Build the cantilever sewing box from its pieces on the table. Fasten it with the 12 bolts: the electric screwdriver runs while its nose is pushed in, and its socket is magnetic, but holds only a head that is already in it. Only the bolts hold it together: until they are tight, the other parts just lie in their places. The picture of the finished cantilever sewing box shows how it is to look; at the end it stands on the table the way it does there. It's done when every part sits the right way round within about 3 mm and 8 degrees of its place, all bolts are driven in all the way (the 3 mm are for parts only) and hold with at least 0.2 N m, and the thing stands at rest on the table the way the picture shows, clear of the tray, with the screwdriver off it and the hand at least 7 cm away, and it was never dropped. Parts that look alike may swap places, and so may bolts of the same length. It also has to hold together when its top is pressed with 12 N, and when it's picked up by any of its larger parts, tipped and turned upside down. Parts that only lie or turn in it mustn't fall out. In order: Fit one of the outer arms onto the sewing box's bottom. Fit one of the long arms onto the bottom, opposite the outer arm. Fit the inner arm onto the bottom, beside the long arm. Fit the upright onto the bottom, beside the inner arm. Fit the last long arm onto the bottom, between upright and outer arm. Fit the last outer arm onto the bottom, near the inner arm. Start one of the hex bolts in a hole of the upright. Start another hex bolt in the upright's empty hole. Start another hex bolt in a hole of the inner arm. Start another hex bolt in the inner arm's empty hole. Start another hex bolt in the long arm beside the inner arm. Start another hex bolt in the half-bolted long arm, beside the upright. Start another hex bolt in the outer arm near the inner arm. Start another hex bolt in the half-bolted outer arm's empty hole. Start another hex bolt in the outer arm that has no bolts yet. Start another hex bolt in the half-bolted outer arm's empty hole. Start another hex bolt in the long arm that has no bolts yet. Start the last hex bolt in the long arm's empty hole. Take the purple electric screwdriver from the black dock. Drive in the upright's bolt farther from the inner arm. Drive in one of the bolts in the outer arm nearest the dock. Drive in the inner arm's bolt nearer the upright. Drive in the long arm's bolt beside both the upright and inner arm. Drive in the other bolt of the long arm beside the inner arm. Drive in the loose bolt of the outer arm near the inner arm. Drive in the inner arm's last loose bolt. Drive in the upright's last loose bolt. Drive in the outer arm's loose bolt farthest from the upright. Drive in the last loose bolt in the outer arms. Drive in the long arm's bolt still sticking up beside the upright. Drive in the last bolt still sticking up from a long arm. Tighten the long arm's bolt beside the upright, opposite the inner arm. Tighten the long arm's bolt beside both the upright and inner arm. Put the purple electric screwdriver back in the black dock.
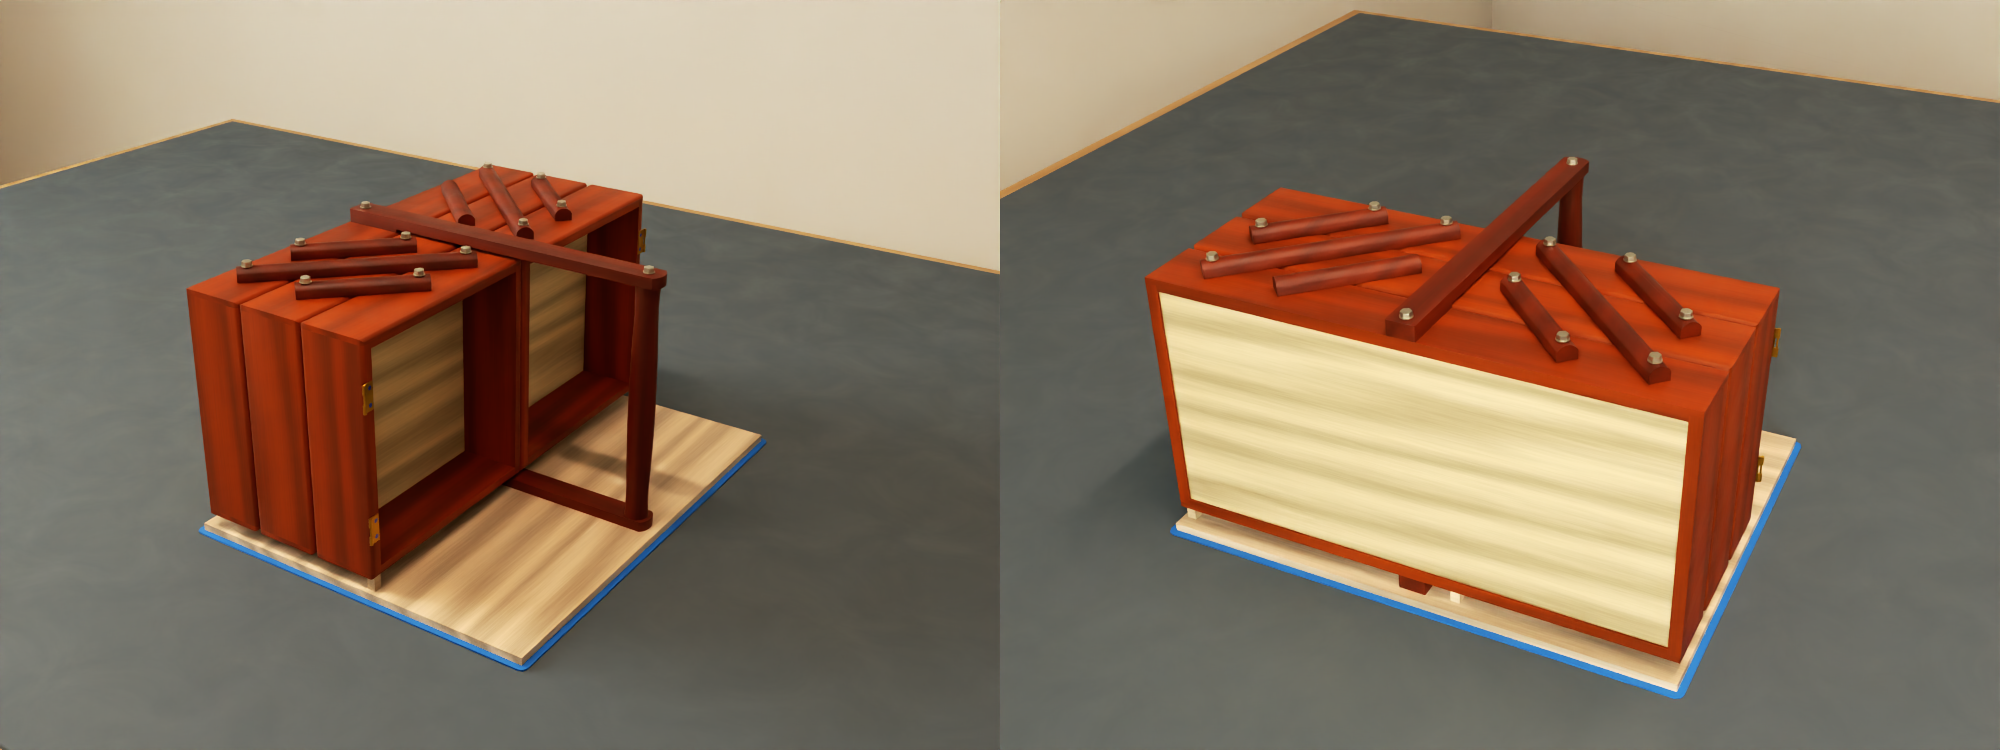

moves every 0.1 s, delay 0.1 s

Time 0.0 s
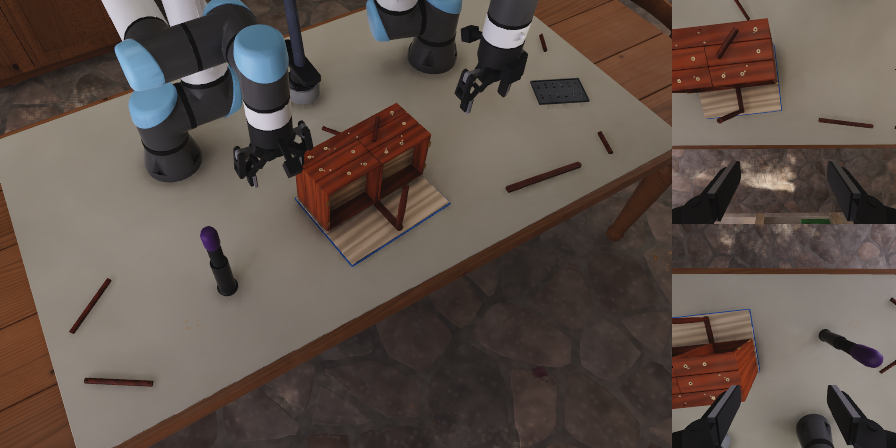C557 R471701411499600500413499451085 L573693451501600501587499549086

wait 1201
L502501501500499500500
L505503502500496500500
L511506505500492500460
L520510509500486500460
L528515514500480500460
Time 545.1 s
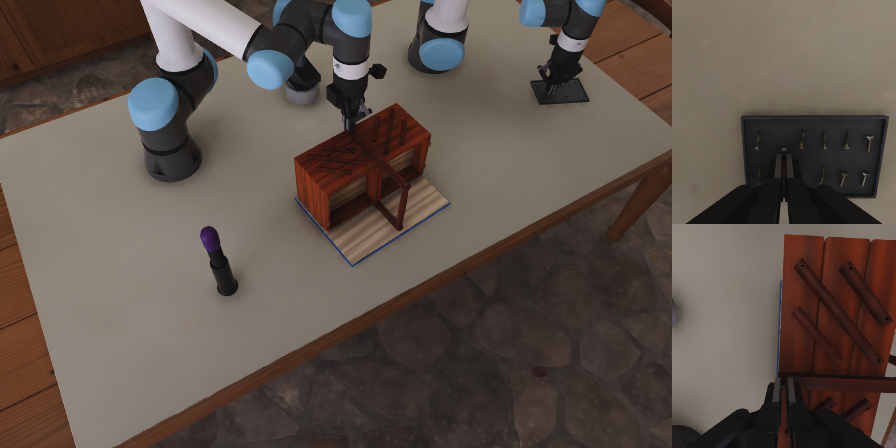C557 R507731474500600500581500441005 L656775550500600500600500508002

R500501500499454500500
R500501500500454500500
R500501500500454500500
R500501500500454500500
R501501500499453499500
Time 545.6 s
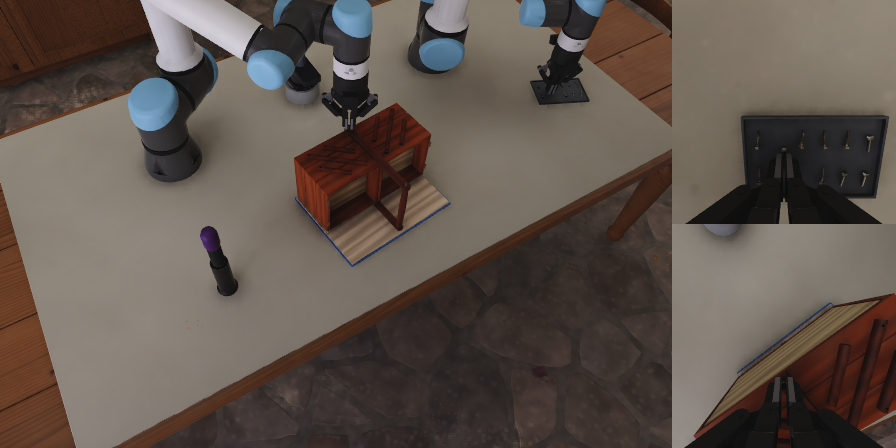C557 R507731474499600500599501514005 L656775550500600500600500508002

R501501500500454499500
R500501500500459500500
R500501499499465500500
R500501499499490500500
R500501499500518500500
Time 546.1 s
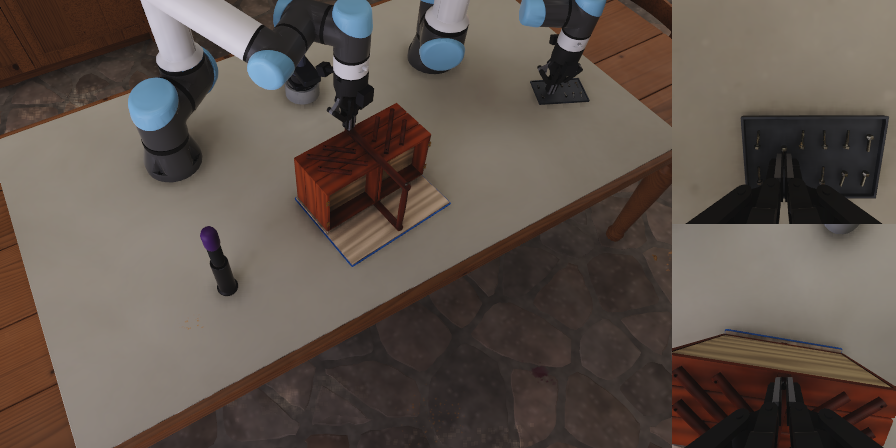C557 R507731474500600500564500577005 L656775550500600500600500508002

R500501499500536500500
R500501499500543500500
R500501499500546500500
R500501499500546500500
R500501500500546501500
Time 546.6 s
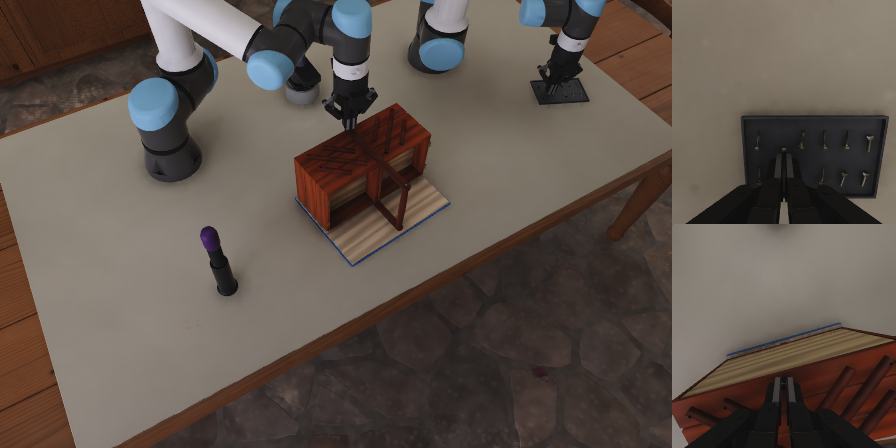C557 R507732474500600501600500509005 L656775550500600500600500508002

R500501500500547501500
R499501500500546500500
R499501500500546500500
R499501499501546501500
R500501500501547501500
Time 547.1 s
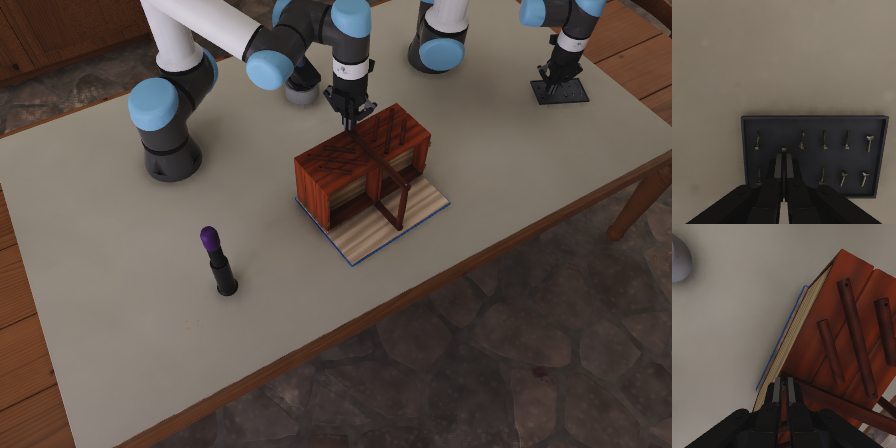C557 R507732474500600500577500437005 L656775550500600500600500508002

R499501500500546501500
R499501500500546500500
R499501500501546500500
R499501500501546501500
R500501500501545501500
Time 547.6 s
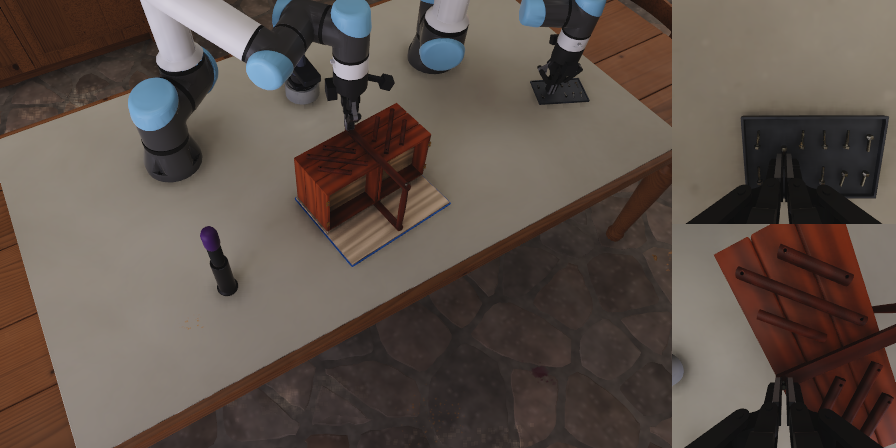C557 R507732474500600500494500400005 L656775550500600500600500508002

R499501500500546501500
R499501500500546500500
R499501500501546500500
R499501500501546500500
R500501500501545501500
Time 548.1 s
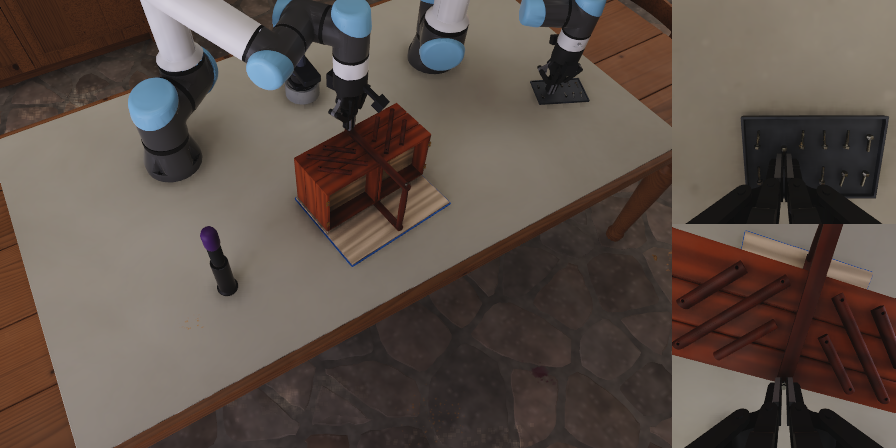C557 R507732474500600500426500433005 L656775550500600500600500508002

R500501500500545501500
R500501500500546500500
R500501500500546500500
R500501500501546500500
R500501500501546500500
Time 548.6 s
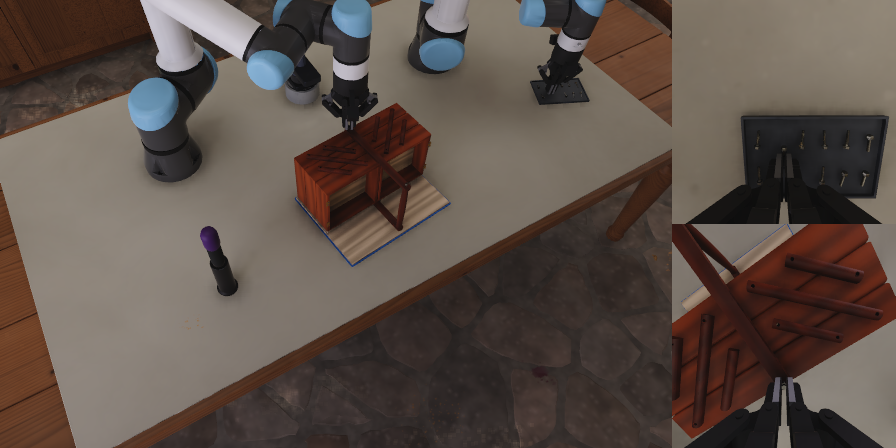C557 R507732474499600500402499521005 L656775550500600500600500508002

R500501500500545500500
R500501500500545500500
R500501500500545500500
R500501500500545500500
R500501500500546500500
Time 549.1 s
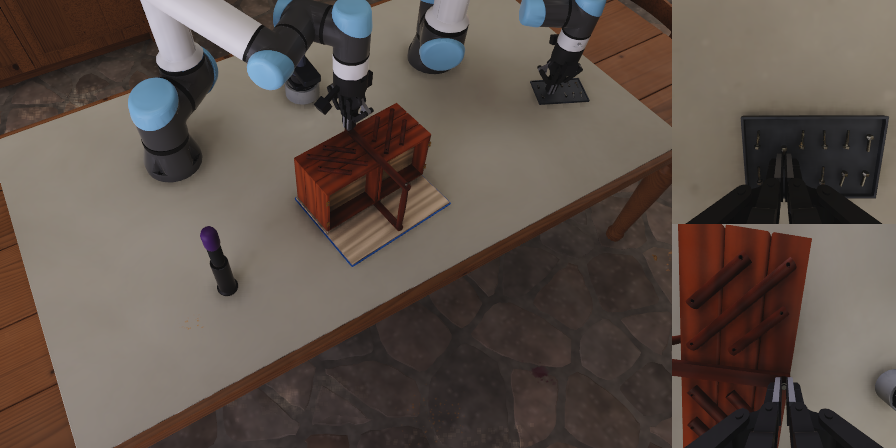C557 R507732474499600500451500587005 L656775550500600500600500508002

R500501500500546500500
R500501500500544500500
R500501500500536500500
R500501500500524500500
R500500500500513500500
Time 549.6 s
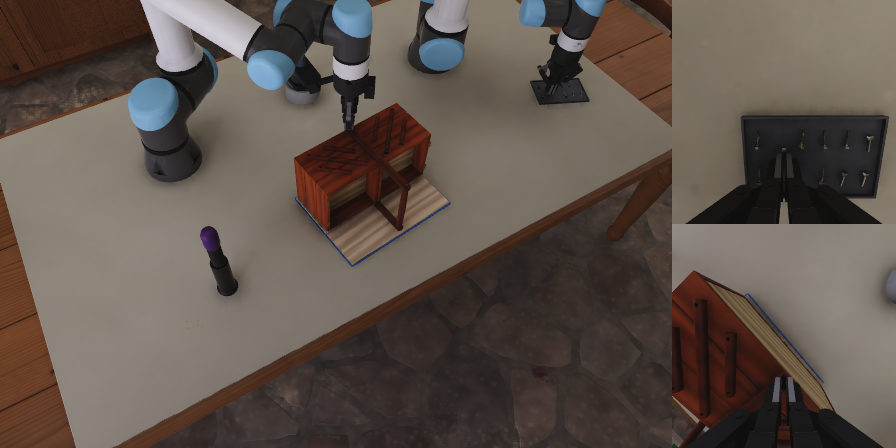C557 R507732474500600500516500599005 L656775550500600500600500508002

R500499500
R500498500
R500497500
hold
hold
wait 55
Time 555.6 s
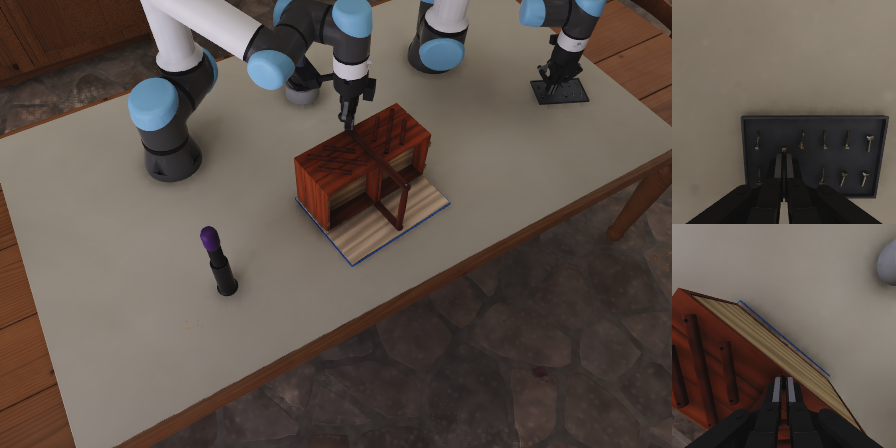C557 R507732474500600500523500597005 L656775550500600500600500508002

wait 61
R500497500500500500514
R500497500500500500507
hold
hold
hold
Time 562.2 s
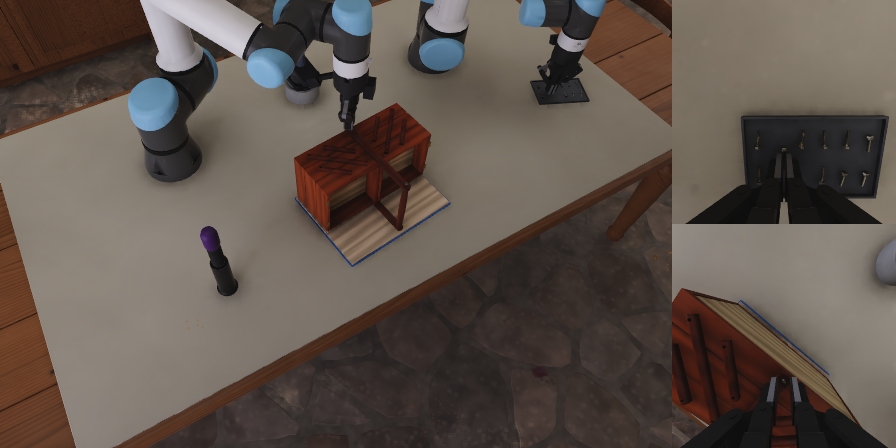C557 R507731474500600500523500597013 L656775550500600500600500508002

R499500500 L500498500
R500498500 L500496500
R501494500 L500491499
R502490500500499500500 L499485498500499501500
R505487501500494500500 L494480495502496503500
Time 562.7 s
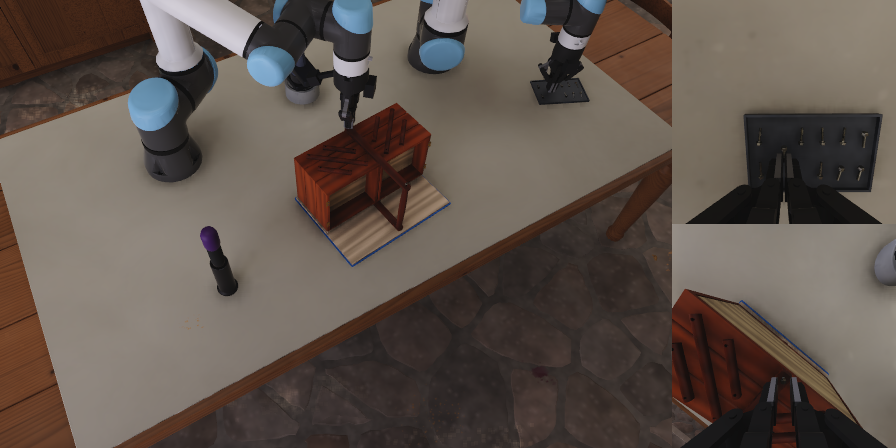C557 R507728474500600500523500597013 L656771550499600500600501509002

R512485501500487500500 L488477491504493507500
R520485502500479500500 L480477485505490511500
R528486503500472500500 L472477478507485515500
R534488504500465500500 L466478474509482518500
R539490504500460500500 L463480471509480520500
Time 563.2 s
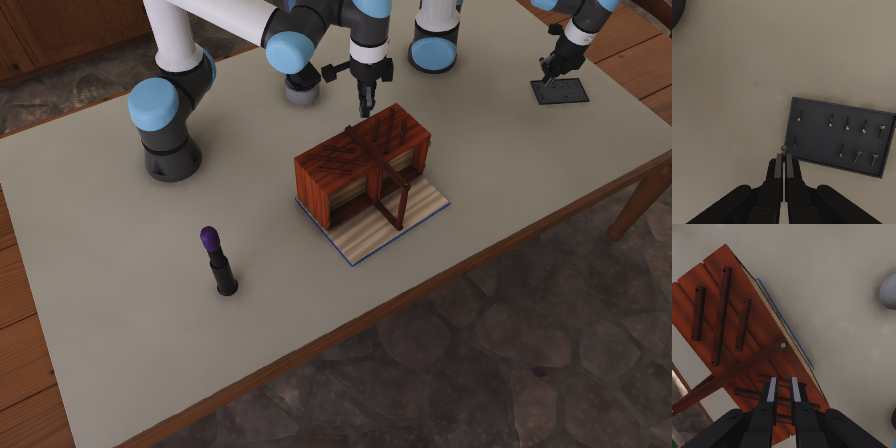C557 R519721475500600500479500598013 L644759541479597509593517532002

R542490504500457500500 L461481469509479521500
R543490504500456500500 L461481469510478522500
R542491505500456499500 L461481469510478522500
R542491504500456499500 L461481468510478522500
R542491504500457499500 L461481468509478522500
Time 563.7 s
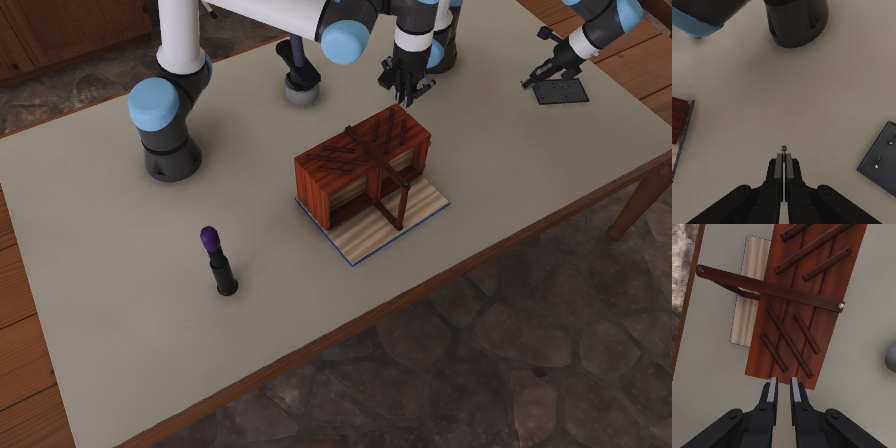C557 R542715477499600499415500552013 L623749524443581511564535568002

R542491504500456500500 L461480467509478522500
R541492504500457500500 L462480467509478522500
R540493504501458499500 L462481467510478522500
R537495504501462499500 L463481467510478522500
R531498502500468500500 L463480468509478521500
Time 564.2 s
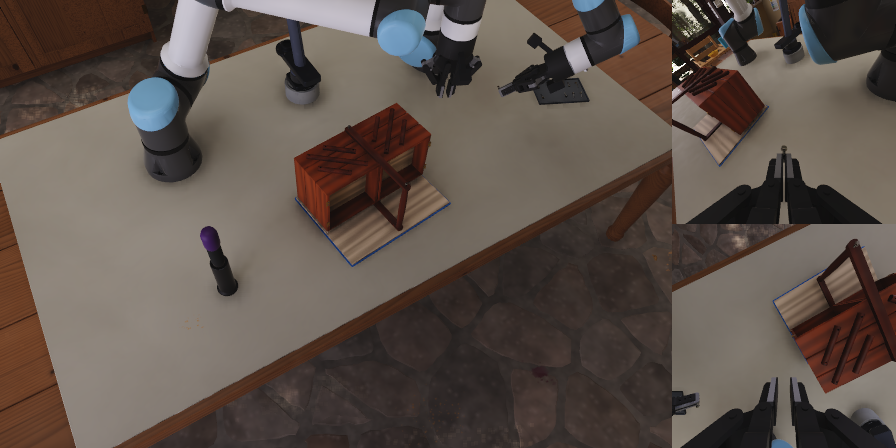C557 R564711480500600500403500476013 L602738507416554496518535592002

R523502501500476500500 L463480468509477521500
R515504501500484499500 L464480468509477521500
R508504501500491499500 L465481468509478521500
R503505501 L465481468509478520500
R501503500 L469483471509480518500
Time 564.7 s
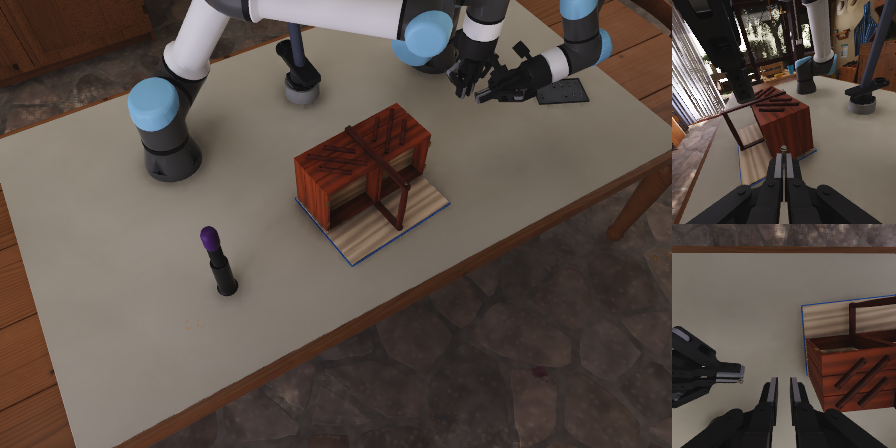C557 R572713480499600500413499450013 L582727490409525468471515595002

L475487476507483515500
L482491483505488511500
L489494489503492507500
L495497494501495504500
hold
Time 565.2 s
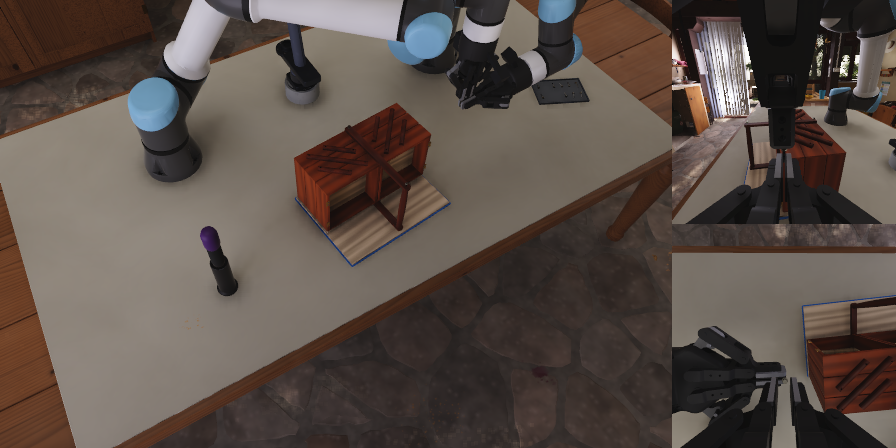C557 R572713480500600500413500451013 L574723481413513452452500588002

hold
L500500500
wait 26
R500501500
R499502500
R499503500
R498504499
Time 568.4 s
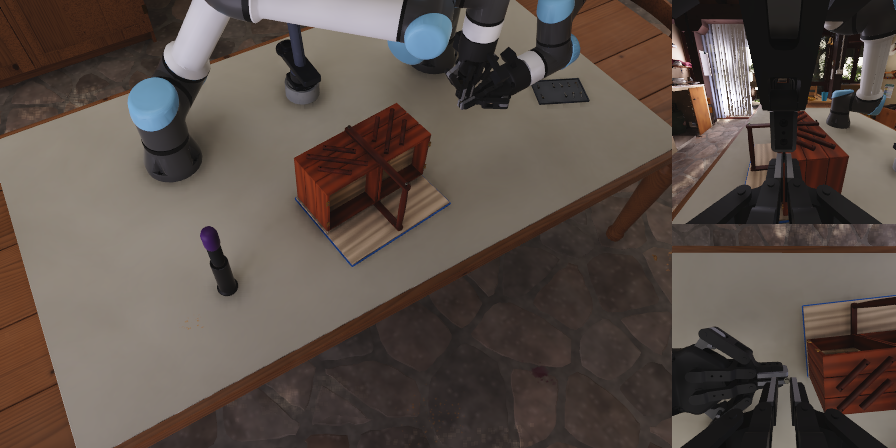C557 R571714480500600500413500451013 L573722481413513452451500587002

R498505499
R499504499
R500503500
R500502500
hold
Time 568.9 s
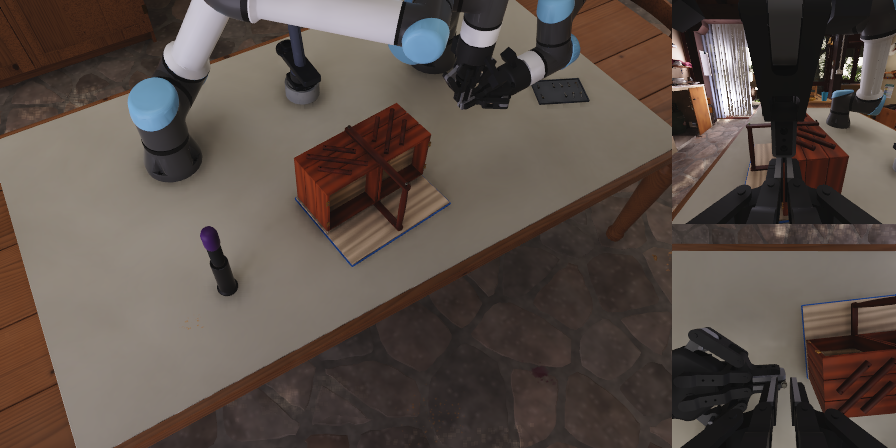C557 R571716480500600500413500451013 L573722481413513452451500587002

R500501500
hold
hold
R499500500500500500487
hold
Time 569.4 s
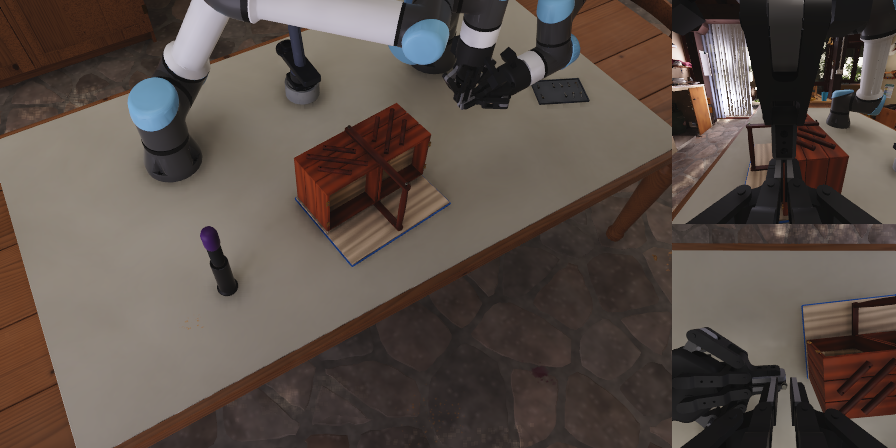C557 R571716480500600500413500451005 L573722481413513452451500587002

hold
hold
hold
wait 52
L500500500500500500514
L500500500500500500508
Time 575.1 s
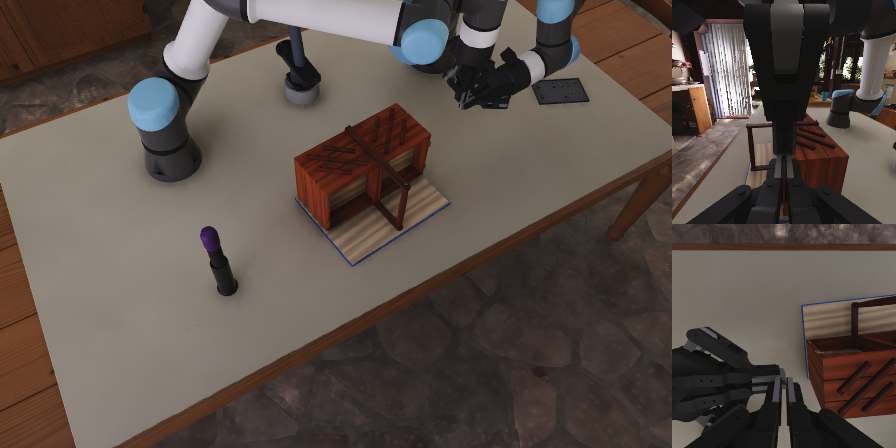C557 R571716480500600500413500451005 L573723481413513452451500587014

hold
L502500501
R499499499 L504499503
R495499498 L509499506
R489499496 L514499509501499499496
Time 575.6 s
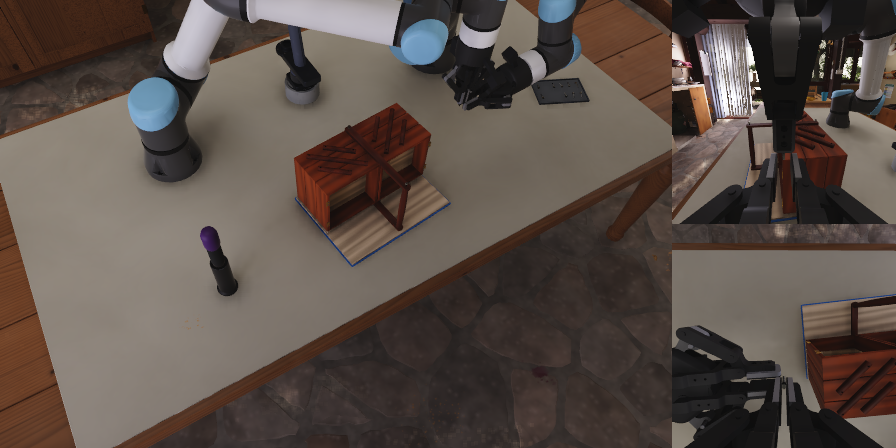C557 R569716479500600500413500451005 L576722483414513451451500587009

R481500494 L521501514504498498500
R472501492 L528504519507496497500
R464502490 L532509524510493495500
R458503489 L534513528513491493500
R454503488 L536516531516489491500
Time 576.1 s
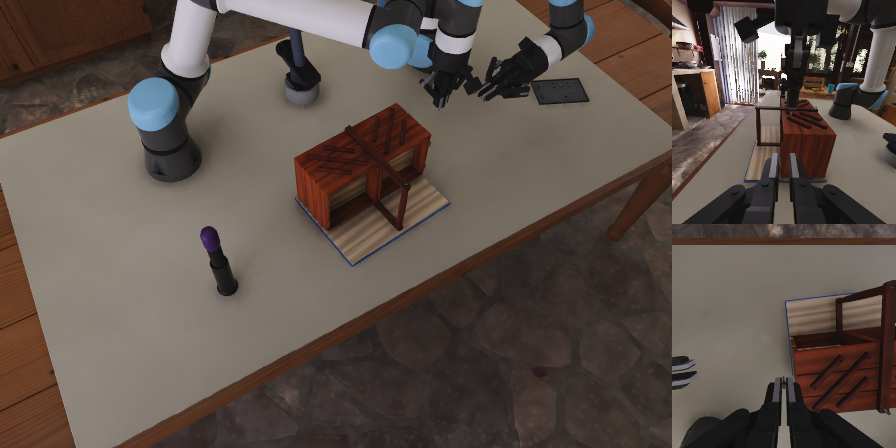C557 R551717474500600500413500451005 L593727496422529445440490579010

R452504488 L537518532519488490500
R452504488 L537518533520488490500
R452505488 L537518534520488489500
R452504487 L537519535520488489500
R451504487 L537519535520487489500
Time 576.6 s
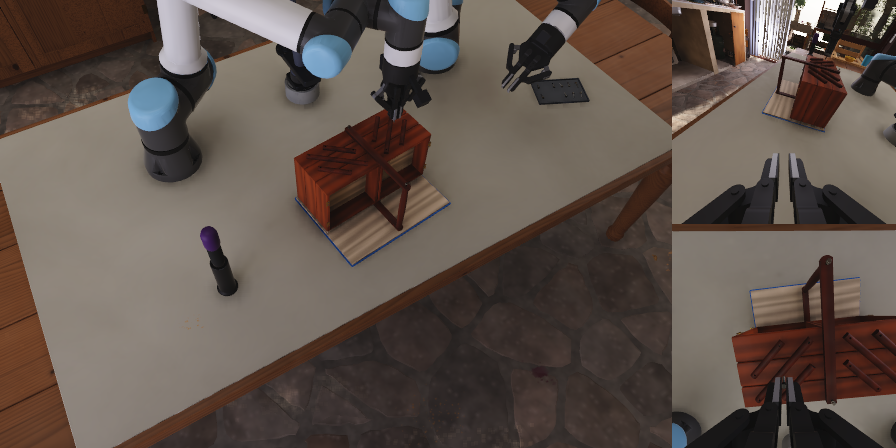C557 R527719468500600500413501451005 L611736512441558444423479560010

R451504487 L537519535520487489500
R452504488 L538518535520487489500
R455504489499500501500 L537518535520488489500
R458505490 L537518535520487489500
R466507491 L538518535520487489500
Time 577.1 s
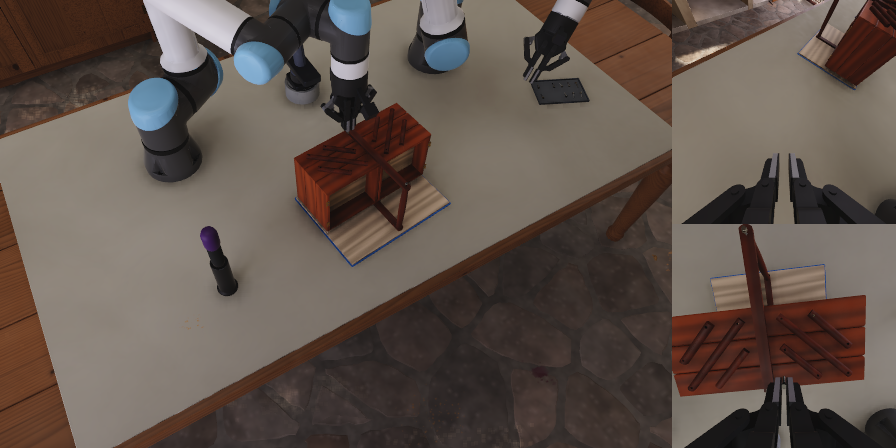C557 R500722462501600500413501451005 L633746533468586460407479529010

R474509493 L539518536520487489500
R483509496 L539518536520487489500
R491508498 L538517536520487489500
R497507499 L536517534519488489500
R499505499 L532518531517489490500
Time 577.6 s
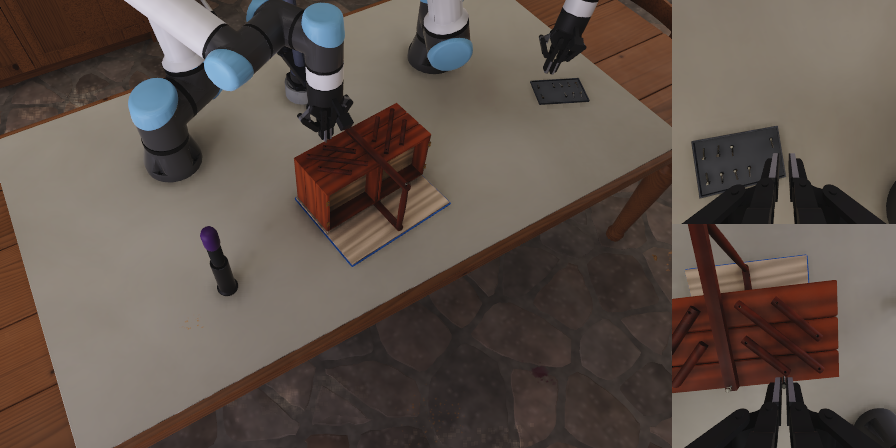C557 R493727460500600500413500451005 L651755550489598484401489503010

L526517525514491492500
R500500500 L519515518511494494500
L512512511507496495500
L505508504504498497500
L501505501
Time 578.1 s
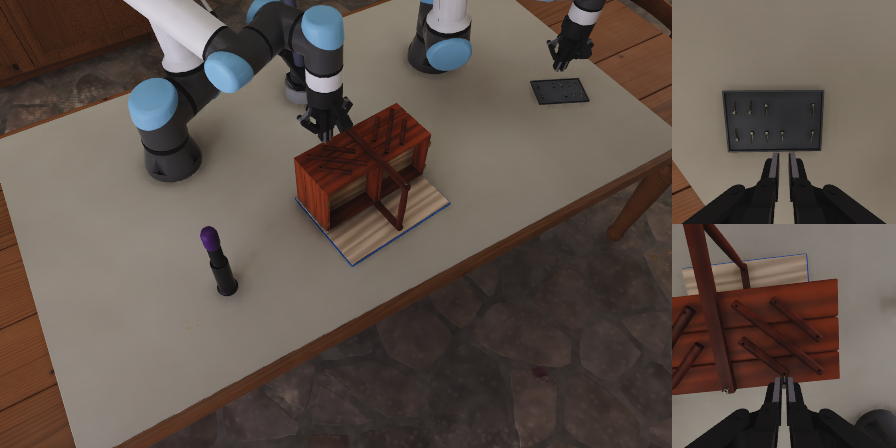C557 R493727460500600500413500451005 L660762559499600500400499492010

hold
hold
hold
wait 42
R500501500 L500503500
R500502500 L500506500
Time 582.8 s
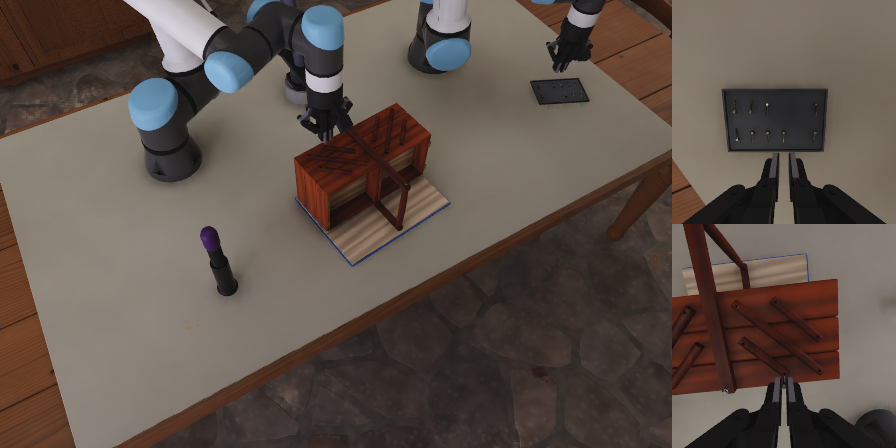C557 R493727460500600500413500451005 L660763559499600501400499492010

R500502500 L500513500
R500503500 L500518500
L500520500
R500502500 L501518500
R500502500 L501514500
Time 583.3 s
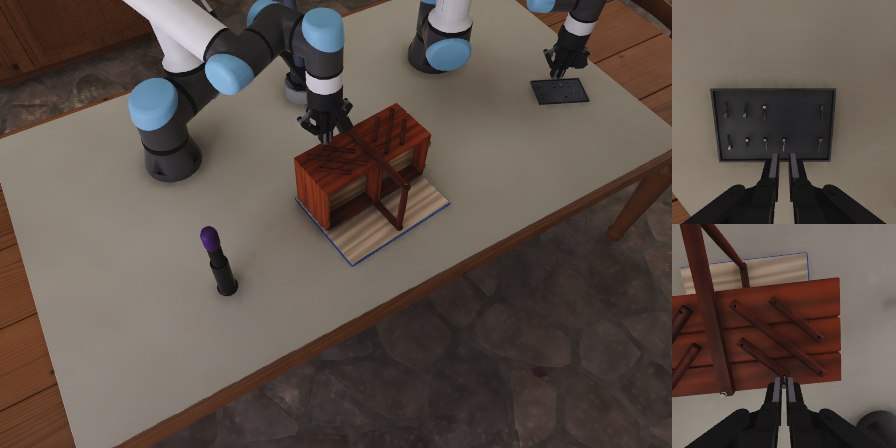C557 R493728460500600500413500451005 L661771559499600501400499492010

L500510500
L500506500
L500504500
R499501500
L500501500
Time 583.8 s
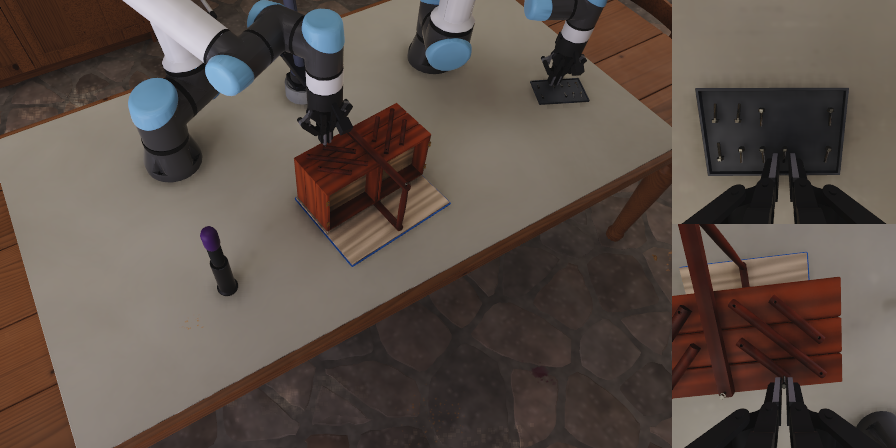C557 R493729460500600500413500451005 L661775559499600501400499492010

R500501500
hold
hold
L500500500500500500497
hold
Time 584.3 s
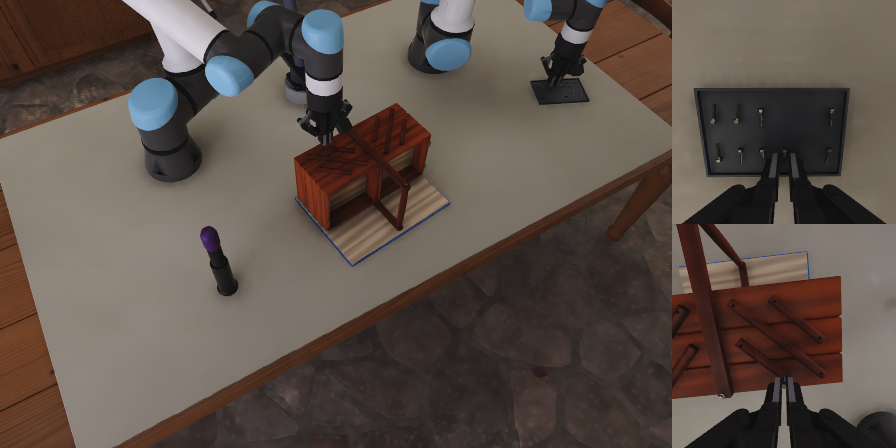C557 R493729460500600500413500451005 L661775559499600501400499492010

hold
R500501500
hold
hold
hold
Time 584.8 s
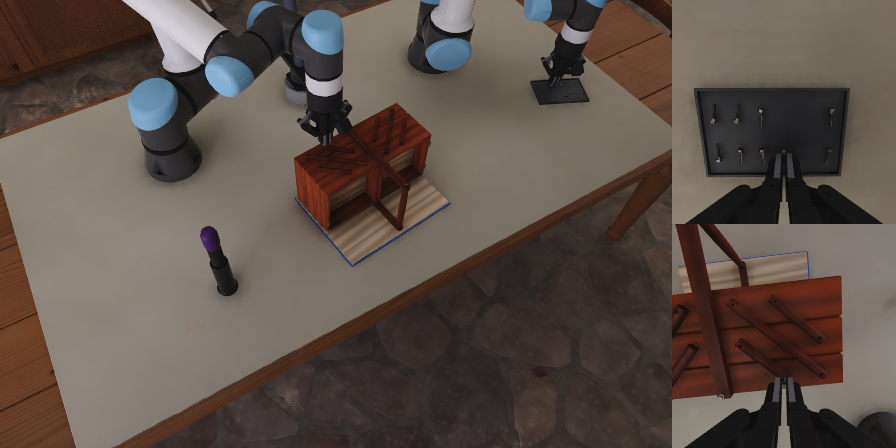C557 R493730460500600500413500451005 L661775559499600501400499492003

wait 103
R500500500500498500500
R500501500500490500500
R499502500500479500500
R499503500500467500500
R500503500499459500500
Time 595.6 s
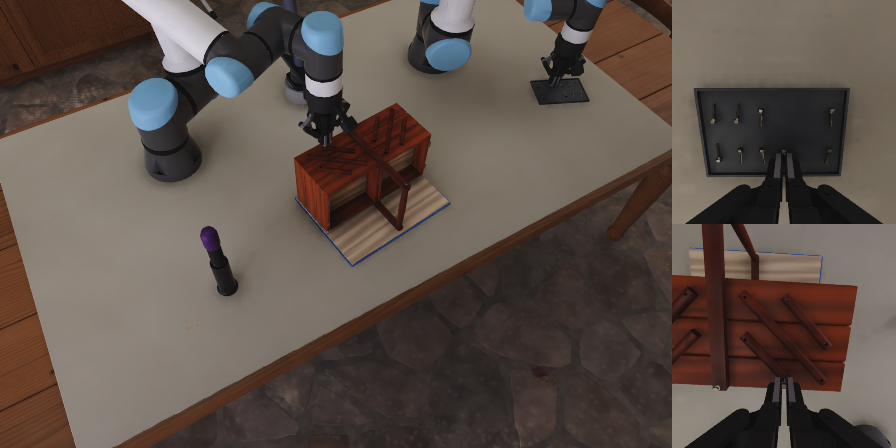C557 R493730460500600500432500427005 L661775559499600501400499492003

R500503500499455500500
R500503500500454500500
R500502500500454500500
R500502500499455500500
R499502500499454500500
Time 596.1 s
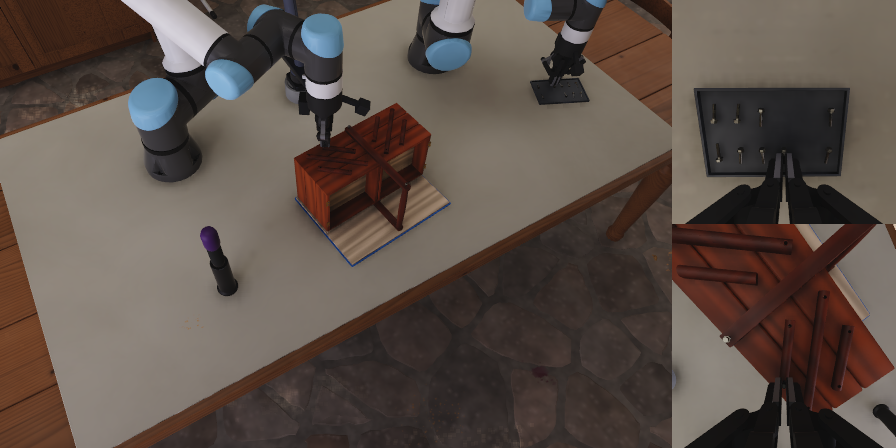C557 R493731460500600500511500401005 L661775559499600501400499492003

R499502500499454500500
R499502499500454501500
R499502499500454501500
R500502499499454500500
R499501500499455500500
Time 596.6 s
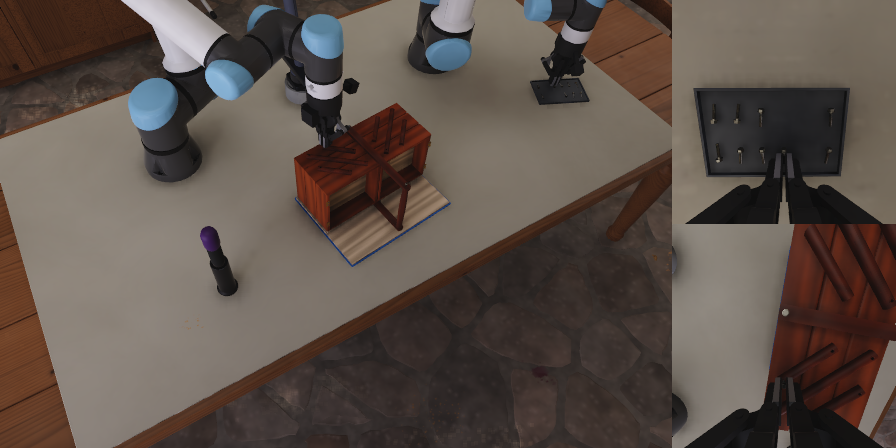C557 R493731460500600500588500452005 L661775559499600501400499492003

R500501500499455500500
R500501499499454500500
R500501499499454500500
R500501500499454500500
R500501500499454500500
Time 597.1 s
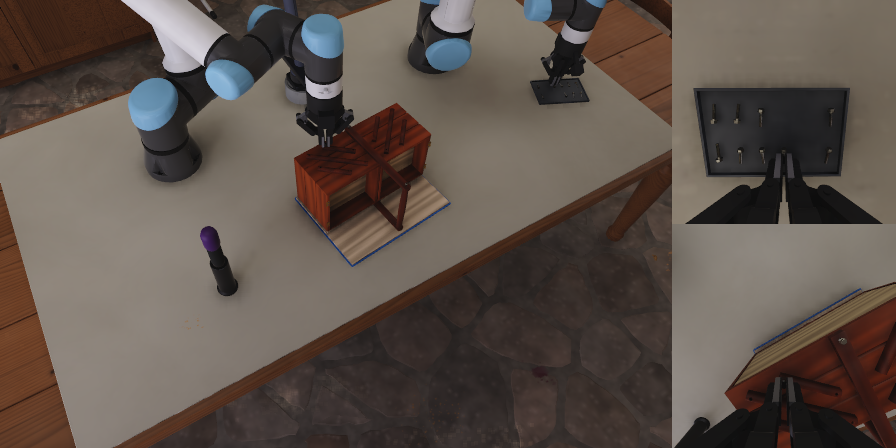C557 R493731460500600500596500526005 L661775559499600501400499492003

R500501500499458500500
R500501500500475500500
R500501500500496500500
R500501500500521500500
R500502500500539500500
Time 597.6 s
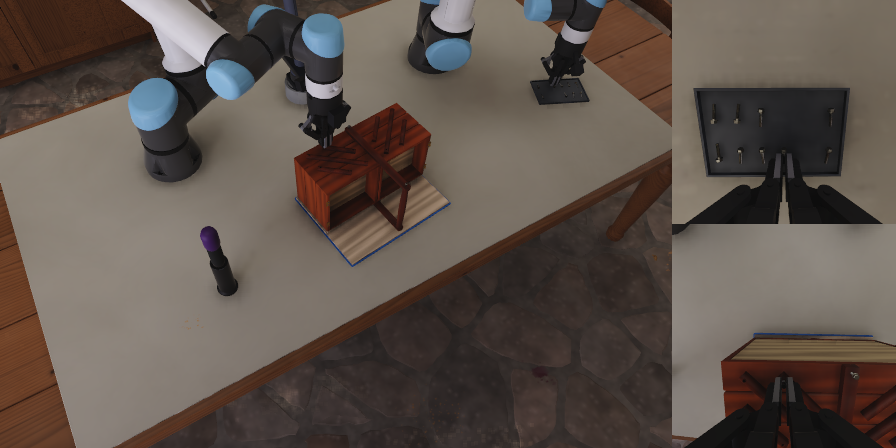C557 R493731460500600500586500551005 L661775559499600501400499492003

R499502500500546500500
R499502500501547500500
R499502500501548500500
R500502500501548501500
R500502500500548501500
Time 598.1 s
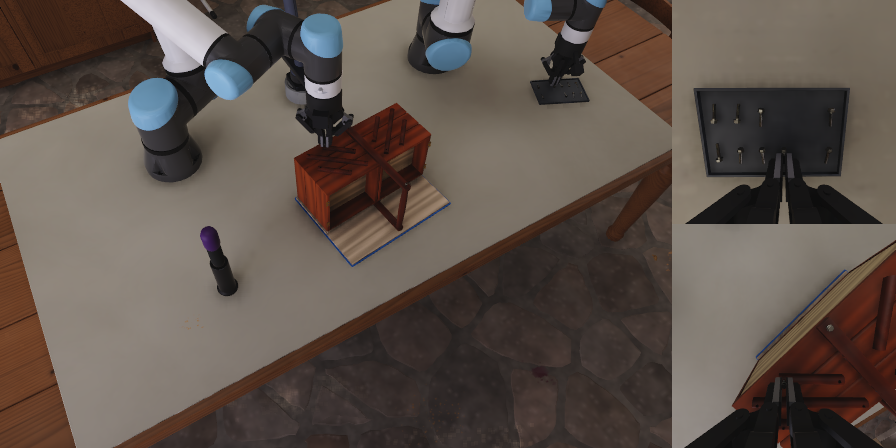C557 R493731460500600500595500468005 L661775559499600501400499492003

R499502500500548501500
R499501500500548500500
R499501500501548500500
R499502500501548500500
R499502500501548501500
